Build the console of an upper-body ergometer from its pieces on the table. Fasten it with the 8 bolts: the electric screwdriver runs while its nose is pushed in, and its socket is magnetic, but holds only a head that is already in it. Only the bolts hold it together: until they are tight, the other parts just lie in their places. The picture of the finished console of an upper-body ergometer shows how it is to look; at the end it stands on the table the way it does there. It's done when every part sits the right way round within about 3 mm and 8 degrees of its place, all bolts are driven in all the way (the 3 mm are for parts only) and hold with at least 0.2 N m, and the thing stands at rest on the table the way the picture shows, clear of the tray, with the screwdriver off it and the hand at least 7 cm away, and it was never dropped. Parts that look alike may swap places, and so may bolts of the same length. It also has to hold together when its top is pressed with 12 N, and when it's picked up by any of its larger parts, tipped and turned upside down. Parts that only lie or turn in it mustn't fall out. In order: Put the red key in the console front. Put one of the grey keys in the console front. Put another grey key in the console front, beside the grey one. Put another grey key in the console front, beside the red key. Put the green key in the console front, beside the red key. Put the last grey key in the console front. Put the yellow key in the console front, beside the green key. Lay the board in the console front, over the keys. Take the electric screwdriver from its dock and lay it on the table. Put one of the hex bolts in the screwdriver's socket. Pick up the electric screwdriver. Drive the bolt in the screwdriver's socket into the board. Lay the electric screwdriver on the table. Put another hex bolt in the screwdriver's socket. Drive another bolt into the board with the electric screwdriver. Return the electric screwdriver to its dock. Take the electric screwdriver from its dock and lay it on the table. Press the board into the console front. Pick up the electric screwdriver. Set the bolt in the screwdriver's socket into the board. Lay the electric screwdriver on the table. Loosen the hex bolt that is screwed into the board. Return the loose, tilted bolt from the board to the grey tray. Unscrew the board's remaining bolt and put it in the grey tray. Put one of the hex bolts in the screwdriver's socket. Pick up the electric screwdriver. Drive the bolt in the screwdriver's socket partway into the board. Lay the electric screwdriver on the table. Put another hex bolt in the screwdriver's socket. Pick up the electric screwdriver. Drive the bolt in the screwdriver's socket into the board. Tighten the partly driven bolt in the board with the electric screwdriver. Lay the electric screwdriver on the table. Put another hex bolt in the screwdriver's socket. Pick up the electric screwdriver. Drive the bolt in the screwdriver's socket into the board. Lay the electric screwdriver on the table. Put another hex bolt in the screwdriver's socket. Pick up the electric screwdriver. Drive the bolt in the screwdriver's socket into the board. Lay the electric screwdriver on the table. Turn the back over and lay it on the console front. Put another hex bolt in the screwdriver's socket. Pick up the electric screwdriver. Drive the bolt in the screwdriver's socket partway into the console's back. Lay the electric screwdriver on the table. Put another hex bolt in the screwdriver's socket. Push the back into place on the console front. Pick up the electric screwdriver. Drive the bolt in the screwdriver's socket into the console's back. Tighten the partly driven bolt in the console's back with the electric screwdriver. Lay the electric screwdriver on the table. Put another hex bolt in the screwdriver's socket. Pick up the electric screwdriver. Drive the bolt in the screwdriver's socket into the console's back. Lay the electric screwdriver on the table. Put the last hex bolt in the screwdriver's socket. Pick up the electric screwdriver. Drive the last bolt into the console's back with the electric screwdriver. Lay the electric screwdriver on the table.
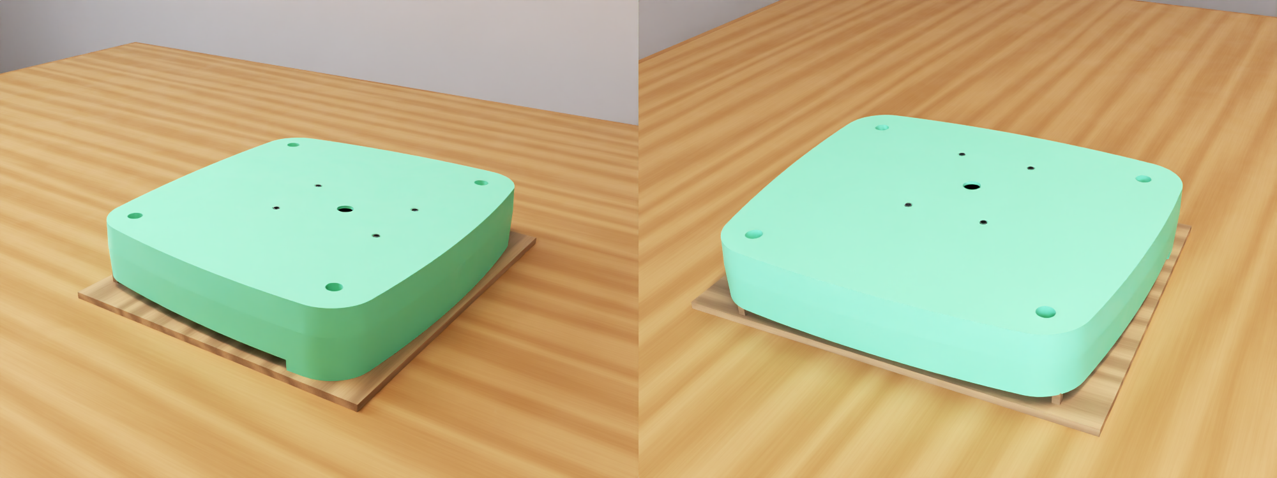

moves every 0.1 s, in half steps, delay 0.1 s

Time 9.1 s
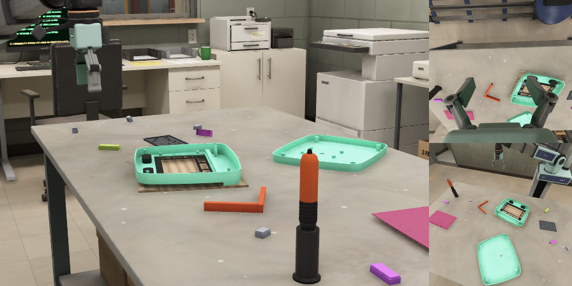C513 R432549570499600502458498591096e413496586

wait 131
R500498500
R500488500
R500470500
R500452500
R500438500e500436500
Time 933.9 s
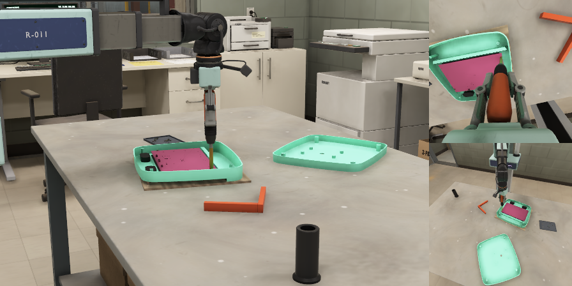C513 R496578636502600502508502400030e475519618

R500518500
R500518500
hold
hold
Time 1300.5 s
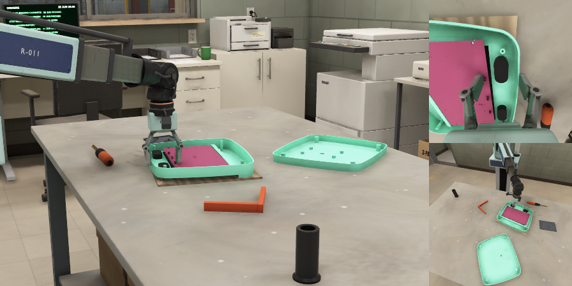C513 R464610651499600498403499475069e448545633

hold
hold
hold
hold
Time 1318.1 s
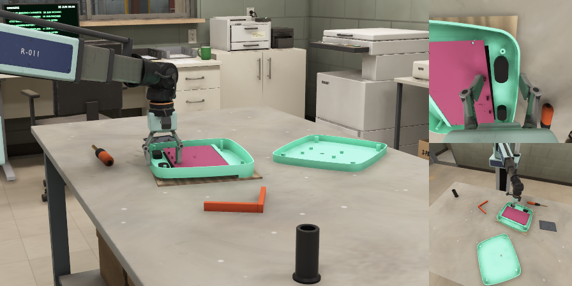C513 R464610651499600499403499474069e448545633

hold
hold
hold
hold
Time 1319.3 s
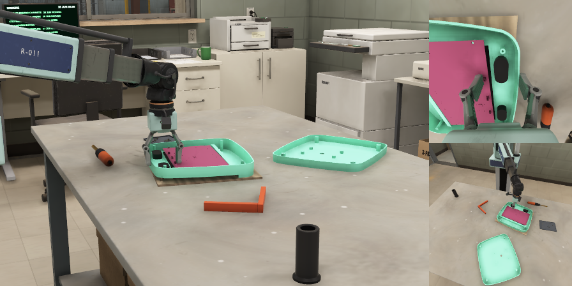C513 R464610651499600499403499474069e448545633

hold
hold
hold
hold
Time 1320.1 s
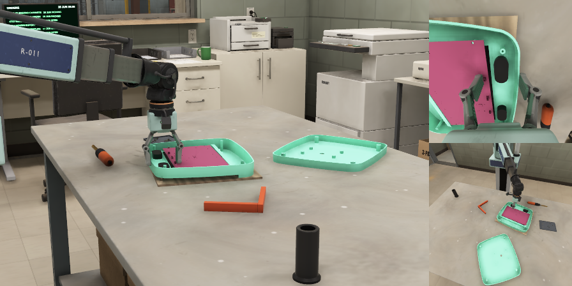C513 R464610651499600499403499474069e448545633

hold
hold
hold
hold
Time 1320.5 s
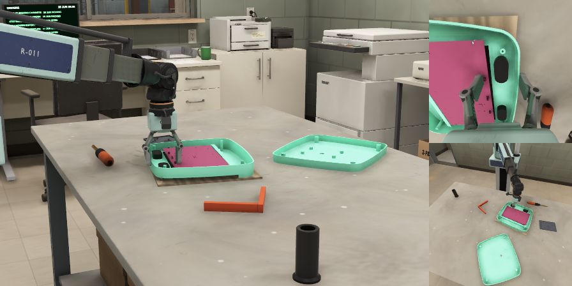C513 R464610651499600499403499474069e448545633

hold
hold
hold
hold
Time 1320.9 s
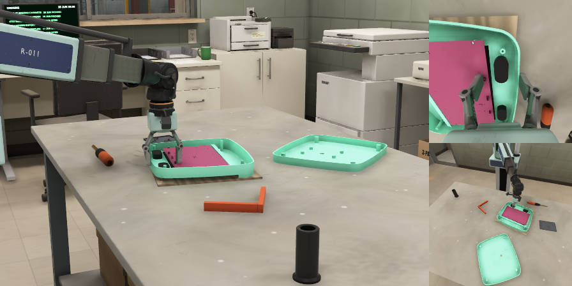C513 R464610651499600499403499474069e448545633

hold
hold
hold
hold
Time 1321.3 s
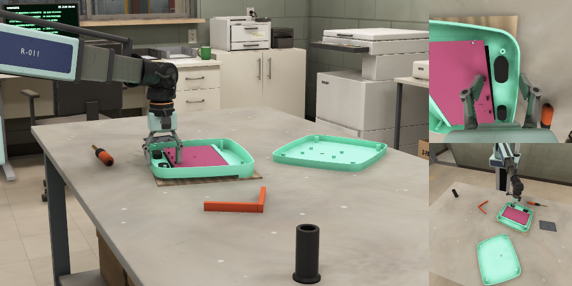C513 R464610651499600499403499474069e448545633

hold
hold
hold
hold
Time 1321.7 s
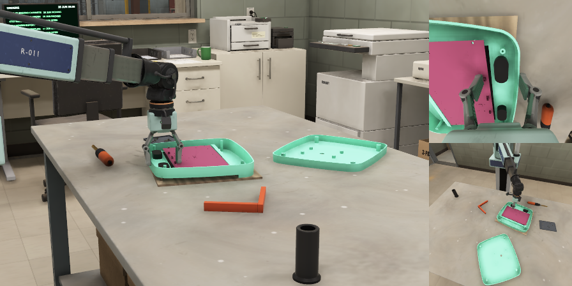C513 R464610651499600499403499474069e448545633

hold
hold
hold
hold
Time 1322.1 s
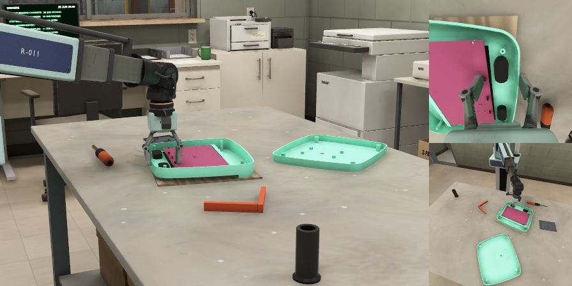C513 R464610651499600499403499474069e448545633

hold
R500500500498502507500
R500502500496502512500
R500502500497502514500
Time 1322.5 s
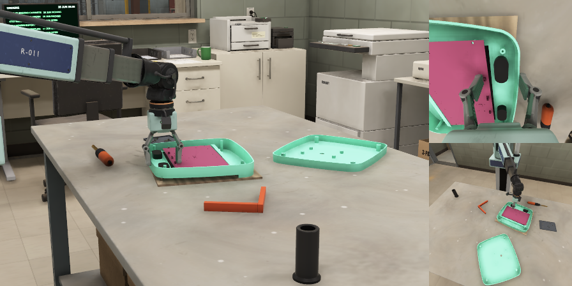C513 R464610651499600499403499474069e448545633

hold
R500500500500502504500
R500498500501502497500
R498498501503502490500
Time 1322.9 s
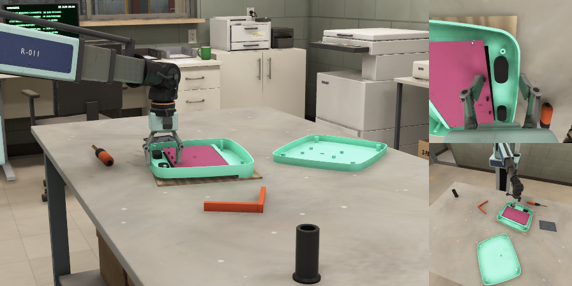C513 R464610651497600498403496474069e449546634

R498498501504502483500
R500498500504502483500
hold
R502500499501500497500
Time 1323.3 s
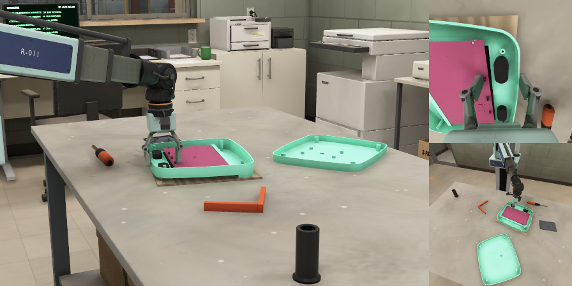C513 R464610651501600499403501475069e447546633

R502500499498500505500
R502500499498500511500
R502500499496500517500
R502500499497500519500
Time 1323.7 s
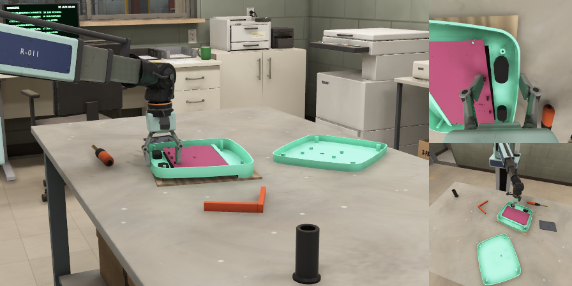C513 R464610651501600499403500475068e447546633

hold
R500500500500502504500
R500500500501502497500
R500500500503502490500
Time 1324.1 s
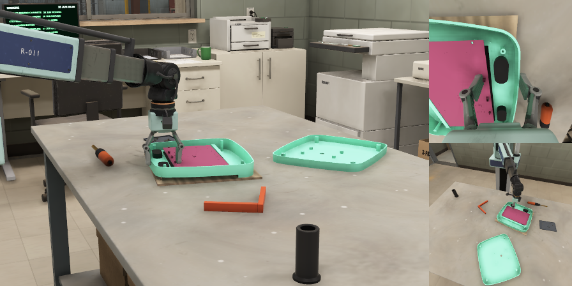C513 R464610651497600498403497474069e449546634

R500498500503502486500
R500498500502502484500
hold
R502500499501502497500
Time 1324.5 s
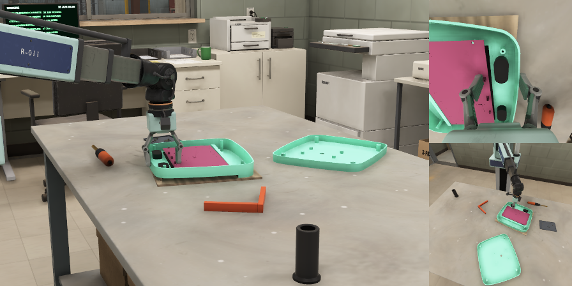C513 R464610651501600499403501475068e447546633

R502500499500502504500
R502500499498502511500
R502500499496502517500
R502500499497502519500
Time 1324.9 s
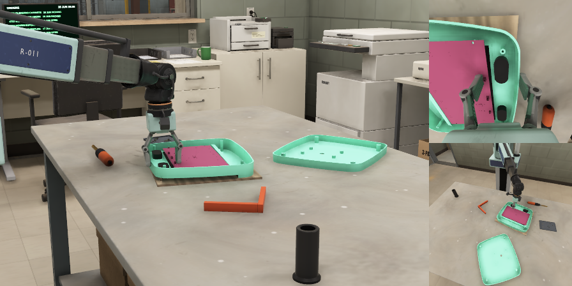C513 R464610651501600499403501475068e447546633

hold
R500500500500502504500
R500500500501500497500
R500500500503500490500
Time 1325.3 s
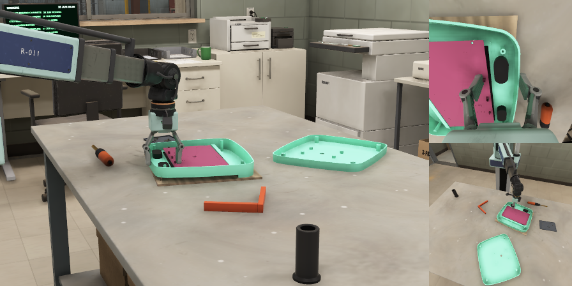C513 R464610651497600498403496475069e449546634

R499498498502502484500
R499498498502502484500
hold
R499500498501502497500
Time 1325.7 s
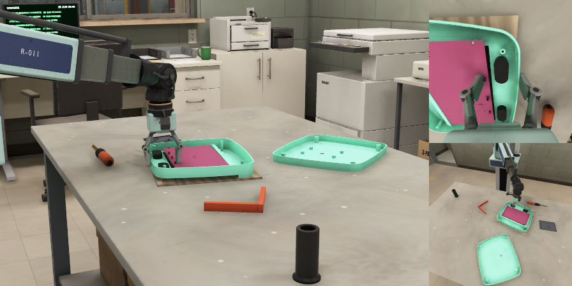C513 R464610651501600499403501475068e447546633

R500500500500502504500
R500498500498502505500
hold
hold
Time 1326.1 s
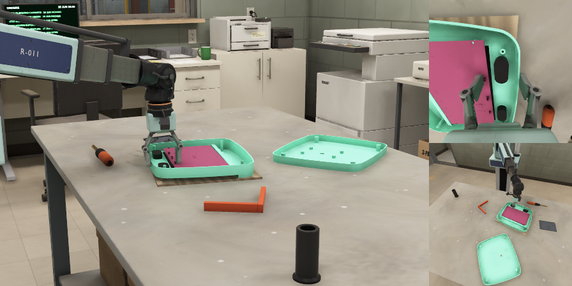C513 R464610651501600499403501475068e447546633

hold
hold
hold
hold
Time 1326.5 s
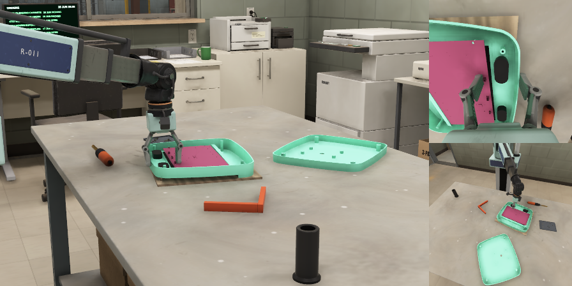C513 R464610651501600498403501475068e447546633

hold
hold
hold
hold
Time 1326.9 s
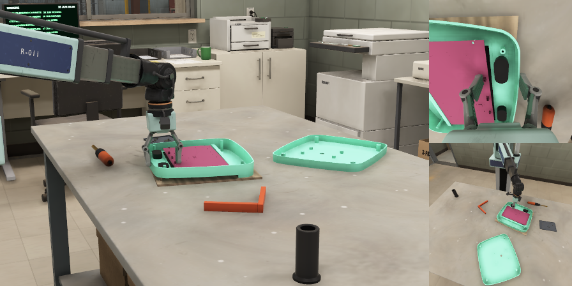C513 R464610651501600498403501475068e447546633

hold
hold
hold
hold
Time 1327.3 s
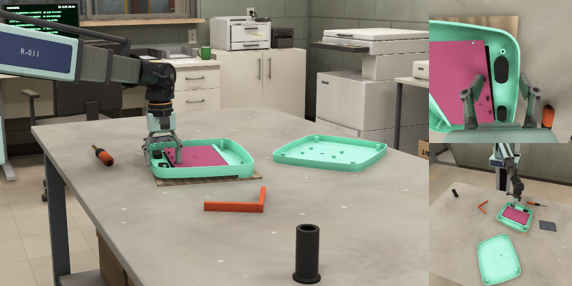C513 R464610651501600498403501475068e447546633

hold
hold
hold
hold
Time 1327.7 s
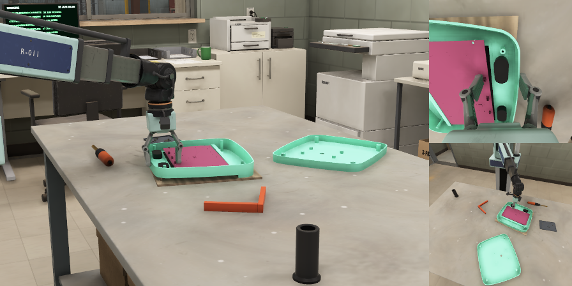C513 R464610651501600498403501475068e447546633

hold
hold
hold
hold
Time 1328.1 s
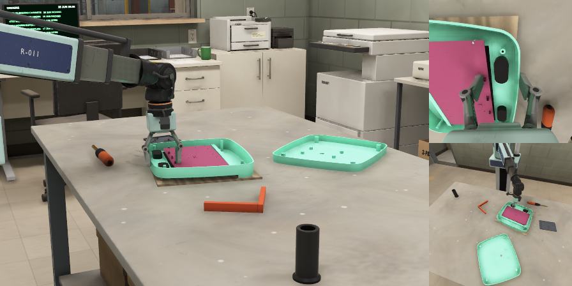C513 R464610651501600498403501475068e447546633

hold
hold
hold
hold
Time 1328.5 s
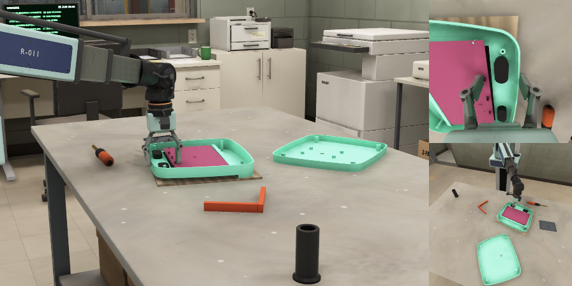C513 R464610651501600498403501475068e447546633

hold
hold
hold
hold
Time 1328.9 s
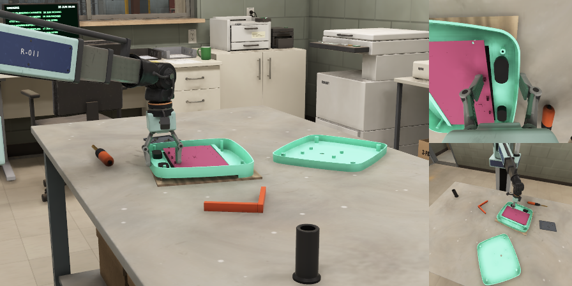C513 R464610651501600498403501475068e447546633

hold
hold
hold
hold
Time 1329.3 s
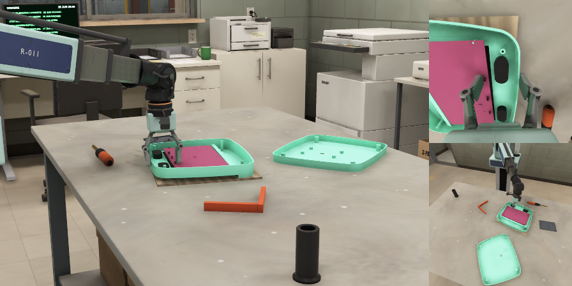C513 R464610651501600498403501475068e447546633

hold
hold
hold
R499498498500502506515
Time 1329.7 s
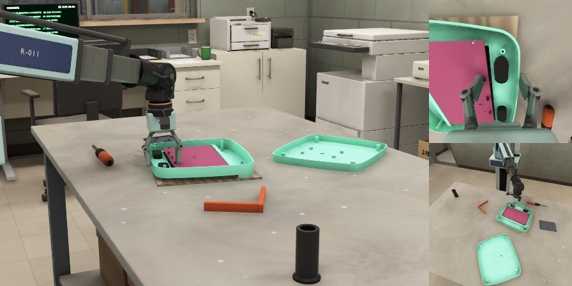C513 R464610651501600498403501475068e447546633

hold
hold
hold
R501500502499500503500
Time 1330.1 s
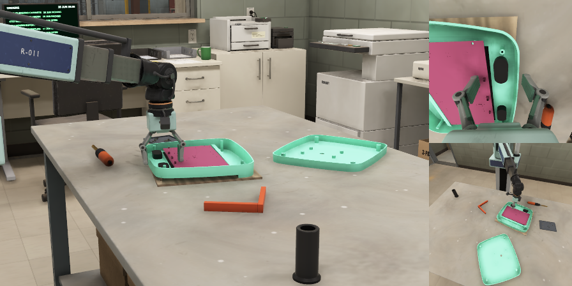C513 R464610650500600499403499475084e447545633

hold
hold
hold
R500500500500500500460
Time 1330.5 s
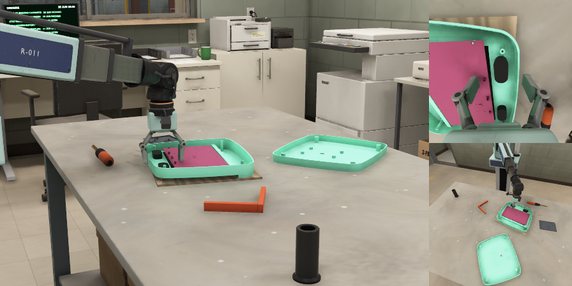C513 R464610651499600498403498475083e448545633

R500500500500500500460
R500500500500500500460
hold
hold
R500500500500500500460
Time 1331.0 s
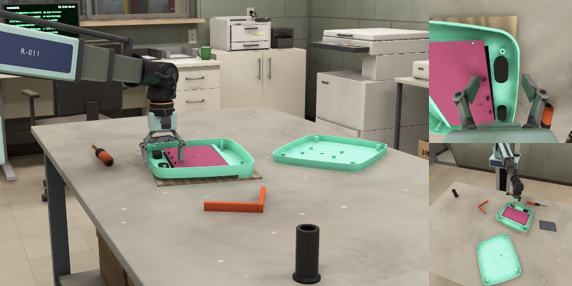C513 R464610651499600498403498475073e448545633

R500502500500500500460
R500502500500500500460
R500502500500500500460
hold
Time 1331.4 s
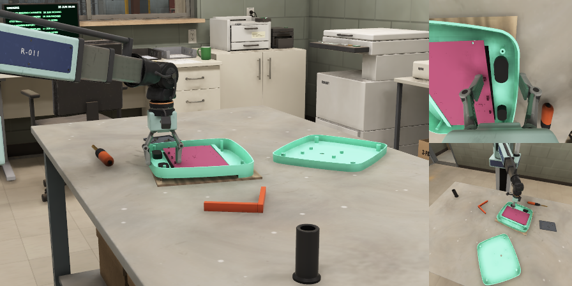C513 R464610651499600498403498475069e448545633

hold
hold
hold
hold
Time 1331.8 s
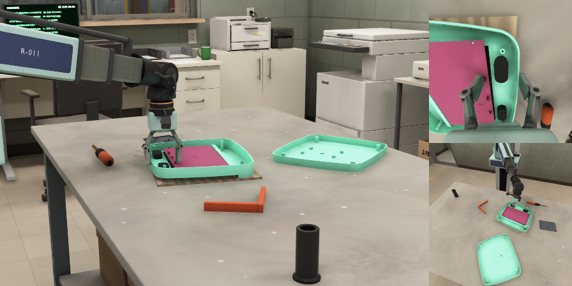C513 R464610651499600498403498475069e448545633

hold
hold
hold
hold
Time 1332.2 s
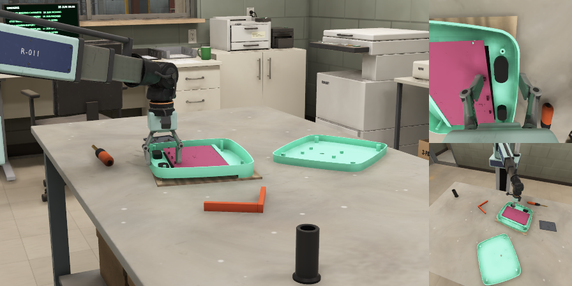C513 R464610651499600498403498475069e448545633

hold
hold
hold
hold
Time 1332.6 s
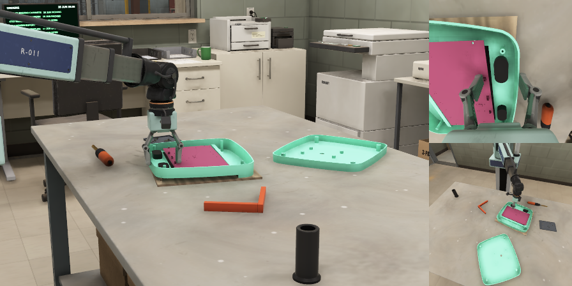C513 R464610651499600498403498475069e448545633

hold
hold
hold
hold
